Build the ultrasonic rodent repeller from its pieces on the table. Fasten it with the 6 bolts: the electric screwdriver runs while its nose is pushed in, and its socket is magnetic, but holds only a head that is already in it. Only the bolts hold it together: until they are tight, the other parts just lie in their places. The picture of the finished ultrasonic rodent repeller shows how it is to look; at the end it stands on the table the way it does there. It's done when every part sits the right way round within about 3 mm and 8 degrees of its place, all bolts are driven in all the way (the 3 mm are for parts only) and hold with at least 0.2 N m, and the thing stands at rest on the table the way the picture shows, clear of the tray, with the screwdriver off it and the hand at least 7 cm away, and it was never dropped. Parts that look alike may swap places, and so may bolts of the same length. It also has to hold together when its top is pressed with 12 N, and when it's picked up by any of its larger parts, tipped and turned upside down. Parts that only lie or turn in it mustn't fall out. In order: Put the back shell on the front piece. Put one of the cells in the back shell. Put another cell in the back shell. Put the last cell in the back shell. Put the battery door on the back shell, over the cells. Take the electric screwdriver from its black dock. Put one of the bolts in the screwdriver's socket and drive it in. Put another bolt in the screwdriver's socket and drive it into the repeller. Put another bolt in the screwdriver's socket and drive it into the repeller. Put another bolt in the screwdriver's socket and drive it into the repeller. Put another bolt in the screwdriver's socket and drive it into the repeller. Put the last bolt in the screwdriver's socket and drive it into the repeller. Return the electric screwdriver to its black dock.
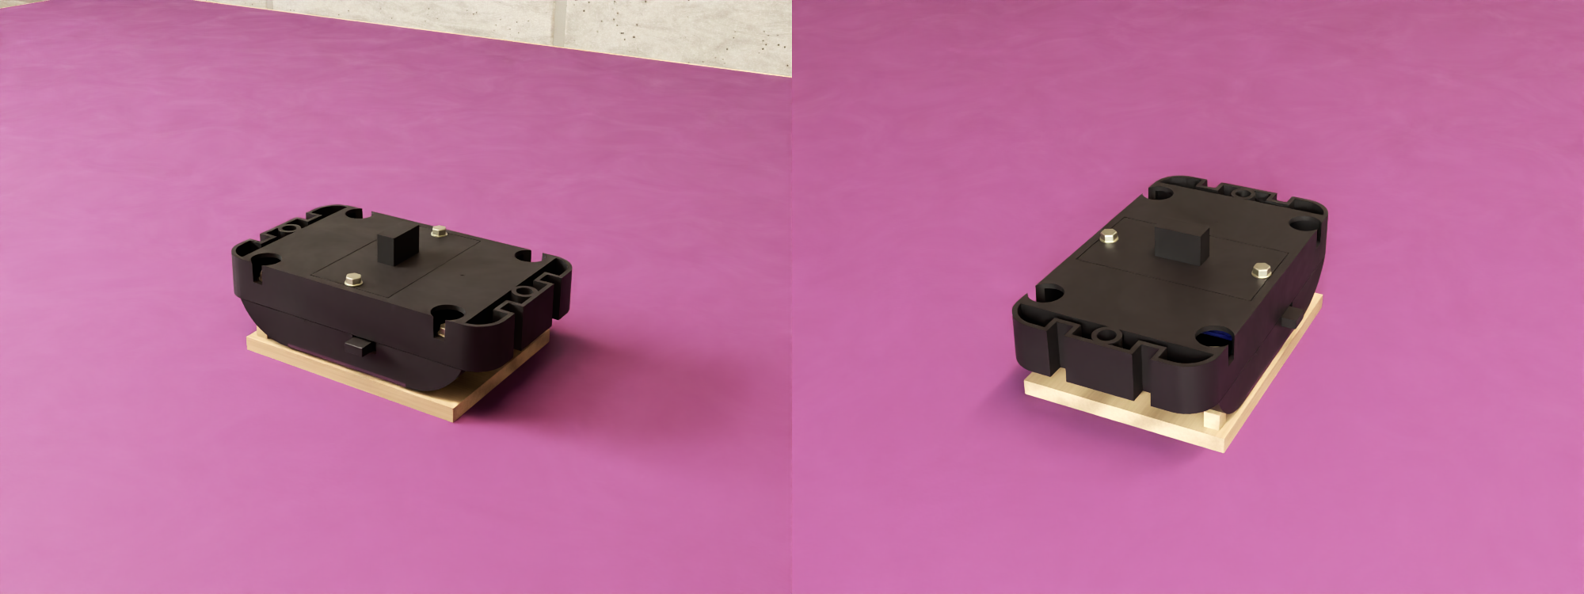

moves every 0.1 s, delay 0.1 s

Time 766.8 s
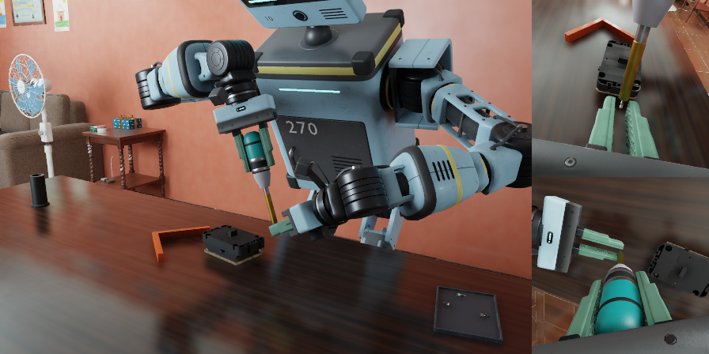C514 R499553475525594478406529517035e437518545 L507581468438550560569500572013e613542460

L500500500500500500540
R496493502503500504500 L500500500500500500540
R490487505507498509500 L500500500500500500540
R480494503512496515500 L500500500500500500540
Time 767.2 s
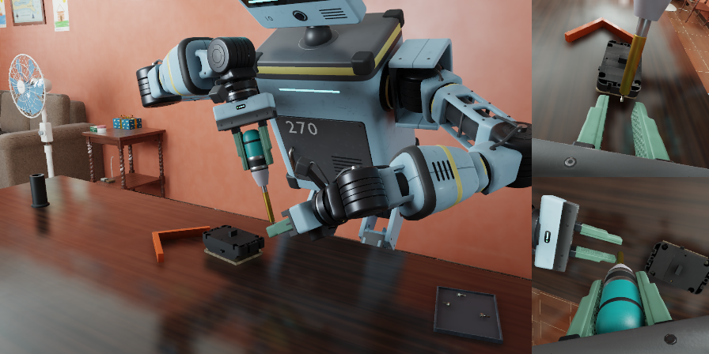C514 R498551476522596482405525518035e438517544 L506581468438550560569500572035e613543460

R471509500517496519500 L500500501500500500540
R474518498513497515500 L496504504500500500536
R484519499506498507500 L490508509
R492516501 L483512515
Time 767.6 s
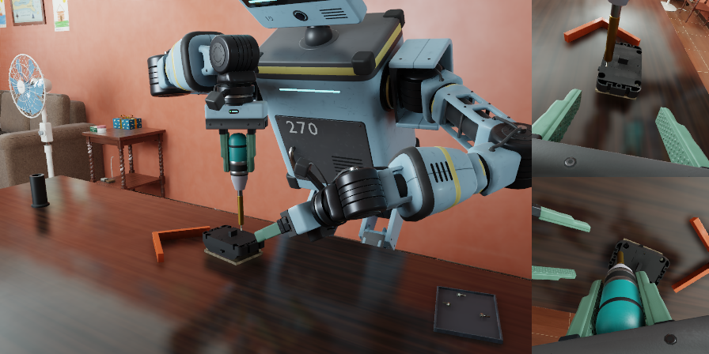C514 R488555476501600501401501515035e445511539 L505582469438550560569500572092e613543460

R497511501 L479516520
R500506500 L479520521
L480522519
L484519515500499501500
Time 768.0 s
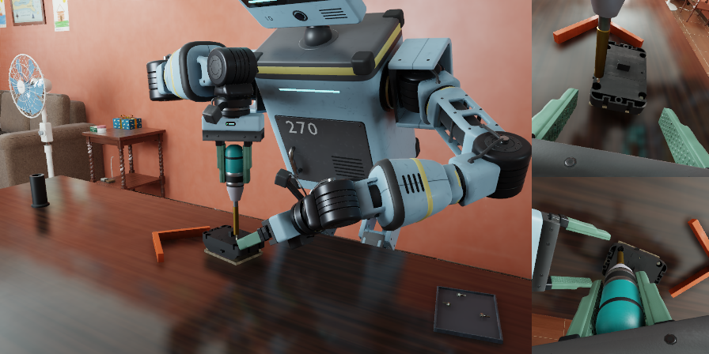C514 R486560476500600502401500515035e445514539 L497589478438550560569500572092e606547461

L488514511
L493509508500500500500
L495505505500500500460
L497503502500500500460
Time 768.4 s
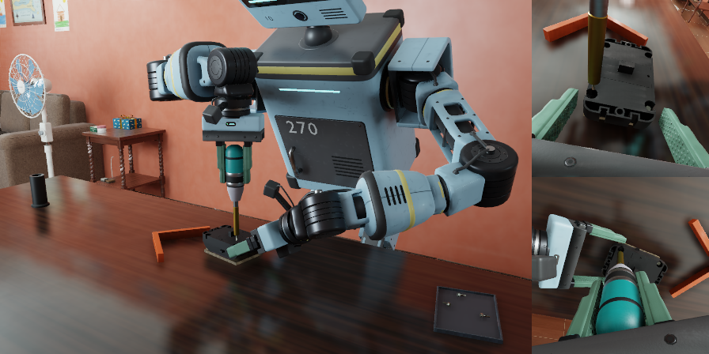C514 R487560476500600502401500515035e445514539 L492595482437550560569500572092e601552462

L499501500500500500460
L500500500500500500490
L500500500500500500490
L500500500500500500490
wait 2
